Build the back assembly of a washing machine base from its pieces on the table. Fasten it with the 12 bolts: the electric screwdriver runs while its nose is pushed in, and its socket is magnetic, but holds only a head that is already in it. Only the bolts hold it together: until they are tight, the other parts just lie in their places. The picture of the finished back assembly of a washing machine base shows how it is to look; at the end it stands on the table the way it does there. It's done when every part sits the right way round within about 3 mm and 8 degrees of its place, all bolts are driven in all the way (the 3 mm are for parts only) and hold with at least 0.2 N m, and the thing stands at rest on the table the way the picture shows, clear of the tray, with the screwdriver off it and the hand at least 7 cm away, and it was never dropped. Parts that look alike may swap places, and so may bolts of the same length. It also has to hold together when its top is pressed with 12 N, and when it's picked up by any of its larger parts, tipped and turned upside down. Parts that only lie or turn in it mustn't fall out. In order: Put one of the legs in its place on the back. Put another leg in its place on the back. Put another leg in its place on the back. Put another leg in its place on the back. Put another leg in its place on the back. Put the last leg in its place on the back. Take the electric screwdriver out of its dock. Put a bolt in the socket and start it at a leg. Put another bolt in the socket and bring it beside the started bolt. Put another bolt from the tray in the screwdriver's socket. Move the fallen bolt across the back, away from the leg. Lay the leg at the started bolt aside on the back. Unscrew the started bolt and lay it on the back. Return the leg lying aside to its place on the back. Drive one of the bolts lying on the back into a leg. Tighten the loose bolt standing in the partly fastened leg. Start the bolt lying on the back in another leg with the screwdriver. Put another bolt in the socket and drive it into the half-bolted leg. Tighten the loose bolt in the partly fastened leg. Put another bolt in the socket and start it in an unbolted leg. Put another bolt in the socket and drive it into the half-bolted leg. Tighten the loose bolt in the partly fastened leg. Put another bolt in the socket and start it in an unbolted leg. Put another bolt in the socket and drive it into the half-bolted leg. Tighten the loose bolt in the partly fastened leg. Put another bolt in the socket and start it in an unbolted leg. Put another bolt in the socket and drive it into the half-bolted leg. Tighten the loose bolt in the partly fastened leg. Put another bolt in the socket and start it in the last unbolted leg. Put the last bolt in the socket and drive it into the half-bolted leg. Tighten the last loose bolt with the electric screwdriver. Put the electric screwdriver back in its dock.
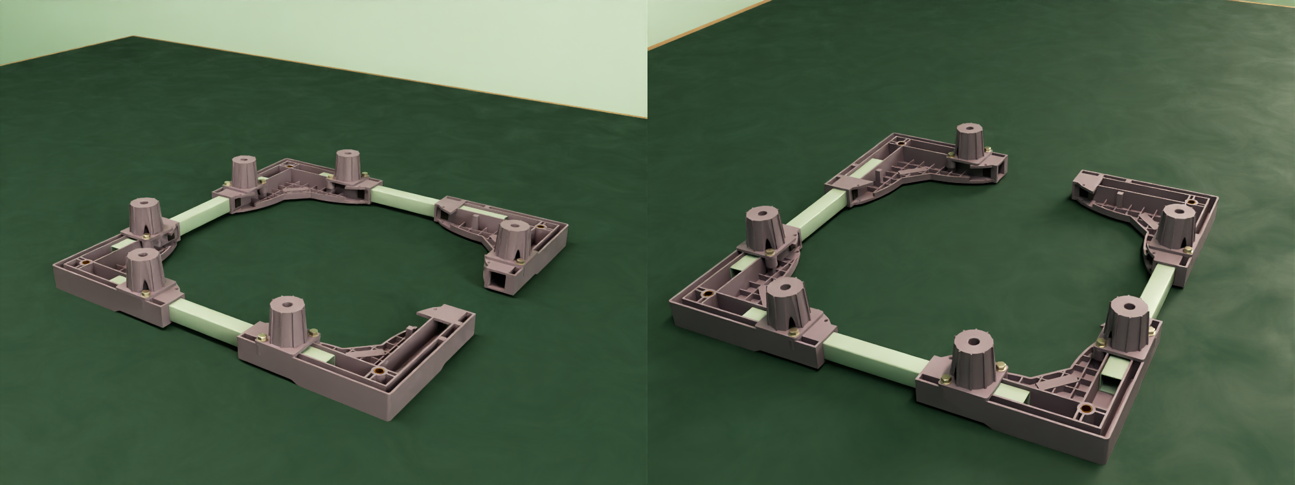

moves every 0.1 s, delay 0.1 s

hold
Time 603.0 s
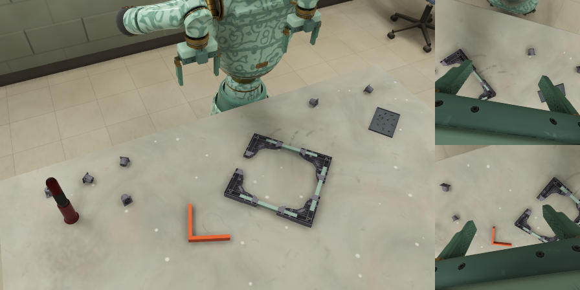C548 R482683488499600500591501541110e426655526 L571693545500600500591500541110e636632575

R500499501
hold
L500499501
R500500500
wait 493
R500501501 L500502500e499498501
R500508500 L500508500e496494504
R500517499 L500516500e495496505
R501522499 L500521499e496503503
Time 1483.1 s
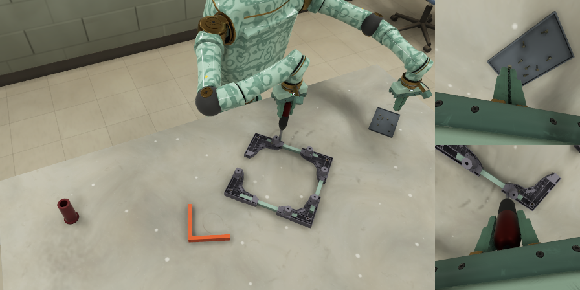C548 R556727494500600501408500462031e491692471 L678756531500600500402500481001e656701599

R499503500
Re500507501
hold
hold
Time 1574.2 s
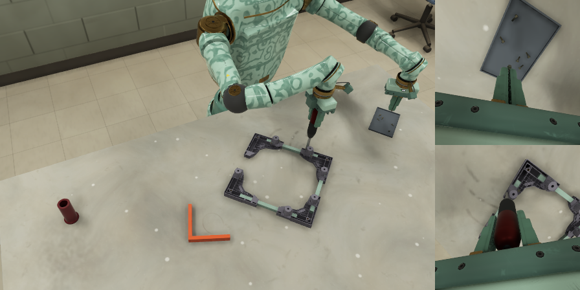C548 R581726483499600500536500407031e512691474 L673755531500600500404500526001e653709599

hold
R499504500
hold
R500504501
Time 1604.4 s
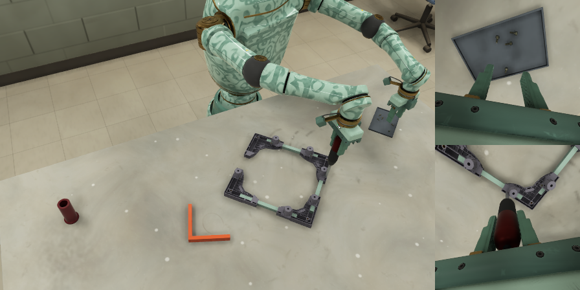C548 R593725451500600500464500593031e527669480 L675760521500600500586501551046e653698590

R501499501
R500499502
hold
hold
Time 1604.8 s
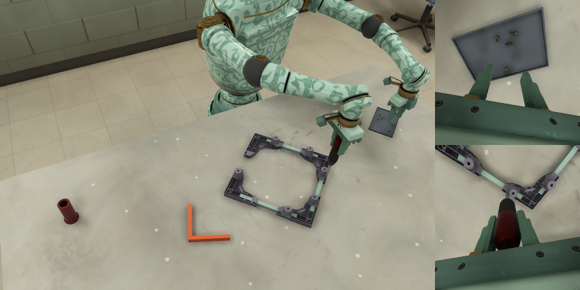C548 R594725451500600500464500593031e527669480 L675760521499600500586501551046e653698590

R499498500
R499499500
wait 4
Re498523497
hold
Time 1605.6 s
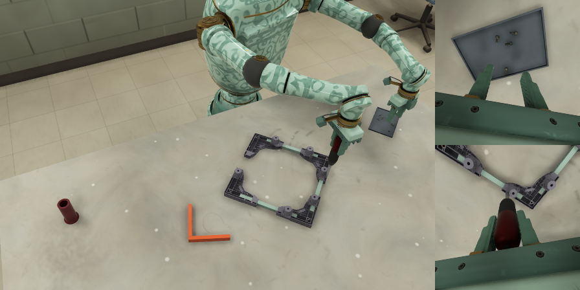C548 R594725451501600500464500593031e527670480 L675760521499600500586501551046e653698590

hold
hold
R499499501499500500500
hold
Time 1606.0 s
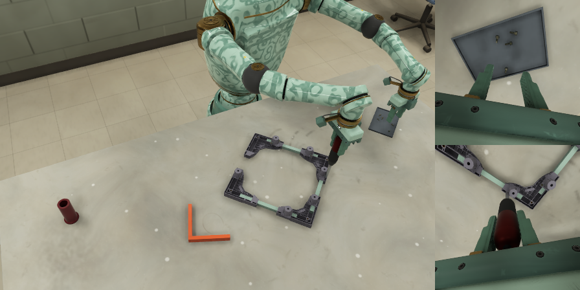C548 R593725451501600500464500593031e527675479 L675760521500600500586501551046e653698590

hold
hold
hold
hold
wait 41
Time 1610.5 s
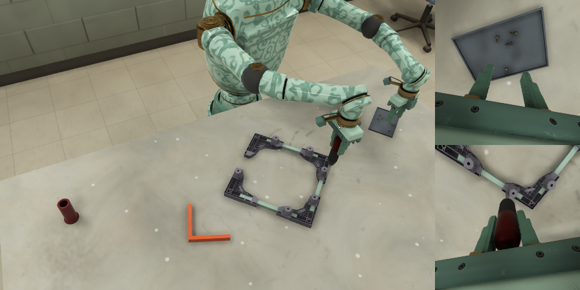C548 R593725451501600500464500593031e526675479 L675760521499600500586501551046e653698590

hold
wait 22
L500499500500500500464
L500501500
R500501500 L499503500
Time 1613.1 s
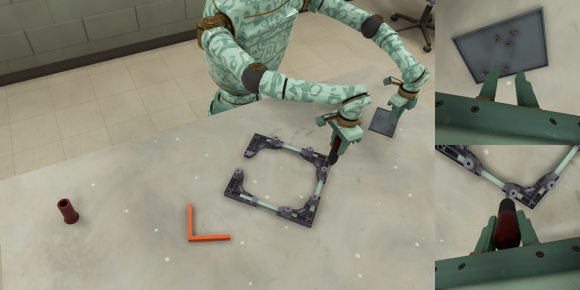C548 R593725451501600500464500593031e526675479 L675760521499600500586501551013e653698590

R500502500 L499506501500499500500
R500503501 L500508500
R500504500 L499509500
L498509500
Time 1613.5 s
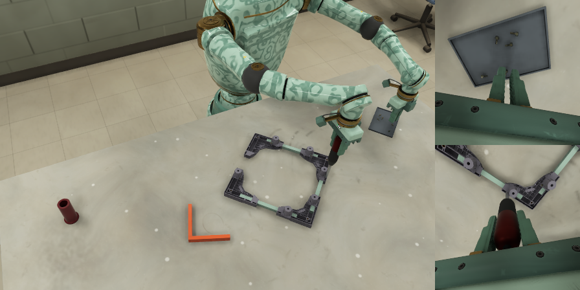C548 R594726451500600500464501593031e527676479 L675763521499600500586501552009e652699589

L499507500
L500506500
L500505500
L500504500
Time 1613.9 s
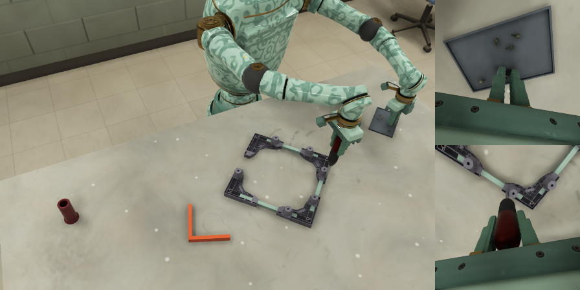C548 R594726451500600500464500593031e527676479 L675767521499600500586501552009e652701589

L500503500
L500503500500499500500
hold
hold
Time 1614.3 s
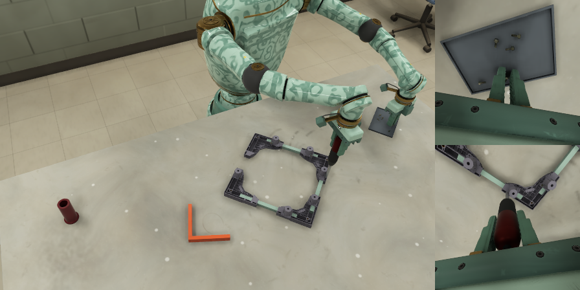C548 R594726451500600500464500593031e527676479 L675768521499600500585501552009e651702588

L499501500500500500491
hold
L500501500
L500501500
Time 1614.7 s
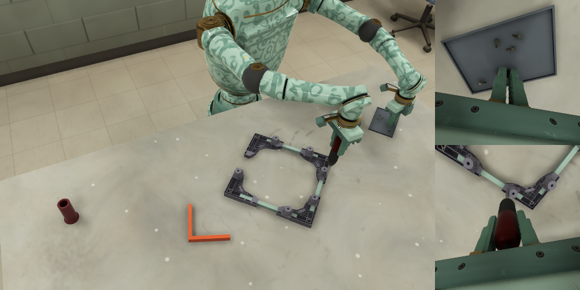C548 R594726451500600500464500593031e527676479 L675768521500600500585501552006e651702589

hold
hold
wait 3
R500500500
R500499500
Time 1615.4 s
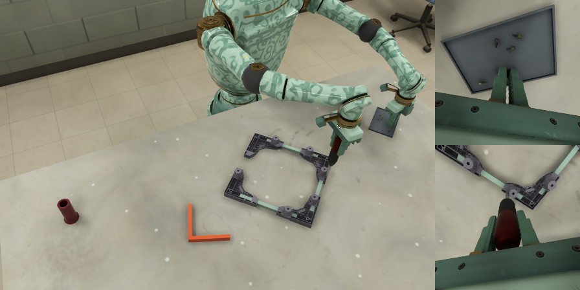C548 R594726451500600500464500593031e527676479 L675768521499600500585501552006e651702588

R500499500 L500498500
L500495501
L498491502
L496490504
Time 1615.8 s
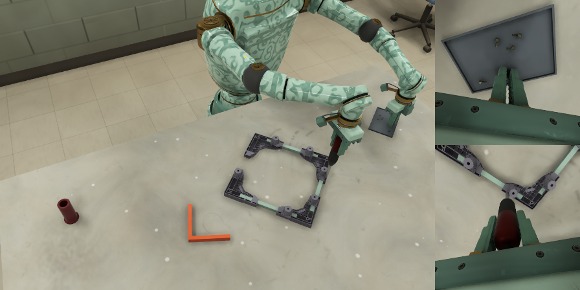C548 R594726451500600500464500593031e527676479 L675767520499600500585501552006e651701589

L492494507
L490499510
L492504508
L496508504
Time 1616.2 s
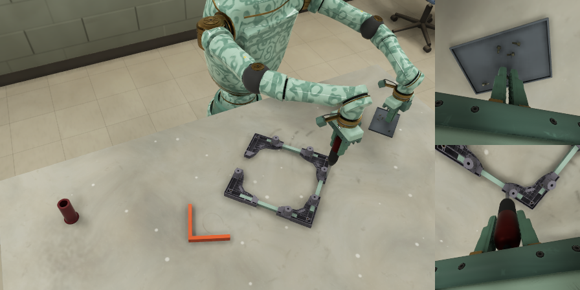C548 R594726451500600500464500593031e527676479 L672765523500600500585500552006e654700593

L499508501
L500505500
L500502500
L500500500500500500514
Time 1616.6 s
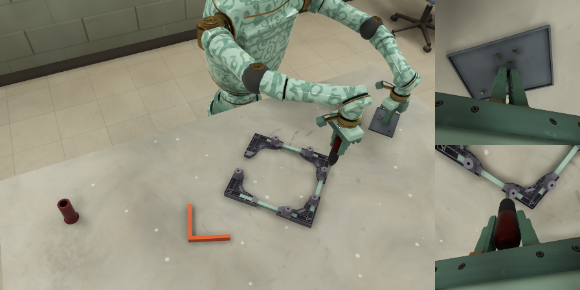C548 R594726451500600500464500593031e527676479 L671768524499600500585501552006e654702594

L500500500500500500504
hold
hold
hold
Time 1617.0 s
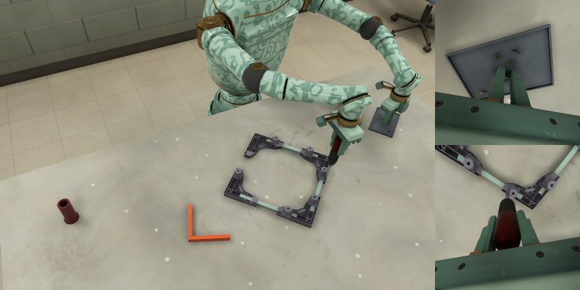C548 R594726451500600500464500593031e527676479 L671768524499600500585501552010e654702594

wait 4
L499498500
L499496500500500500506
L500492499
L501488498500500500517
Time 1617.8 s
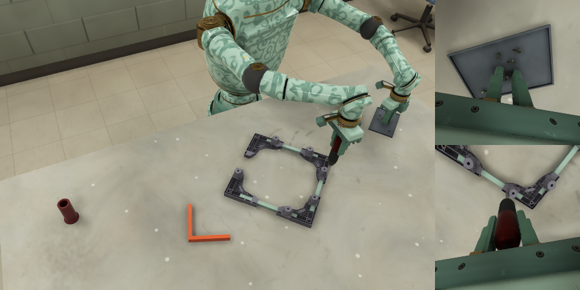C548 R594726451500600500464500593031e527676479 L671767524499600500585500552016e654702594

L502486495
L504487494500500500513
L504490494
L504493494
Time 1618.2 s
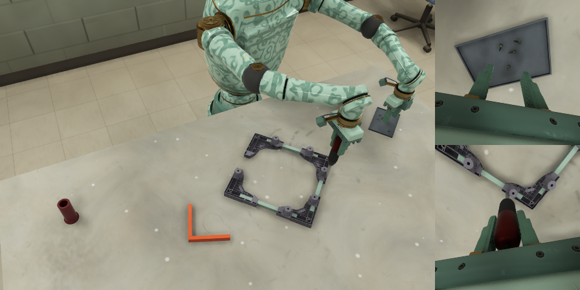C548 R594726451500600500464500593031e527676479 L672762522499600500585501552046e654699592

L503496496
L501498499
hold
hold
hold
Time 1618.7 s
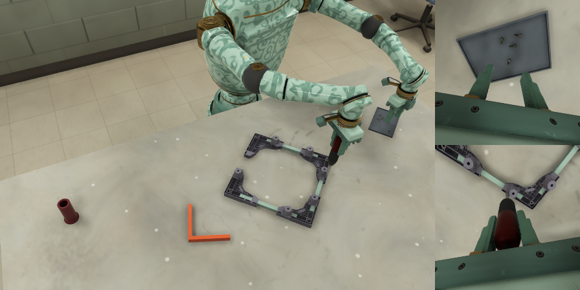C548 R594726451500600500464500593031e527676479 L674760520499600500585501552046e653698590

hold
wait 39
L500500500500500500463
L500501500
L500503500500501500500
